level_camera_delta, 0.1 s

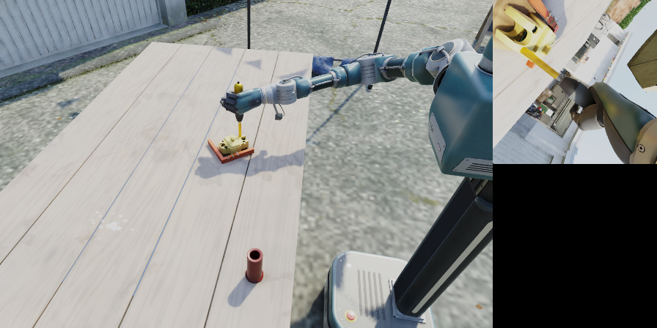R -83 606 973, -85 9 53, -52 10 -85, 0, tips 11 46 121, 17 52 124, 6 39 73, -10 40 71, -23 38 68. Base. Camera 1538, 0 69 73, 100 1 0

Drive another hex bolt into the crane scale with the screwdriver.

R496512496504500499501t508526485i506473484m501500496r500500496l502501491 B500500500
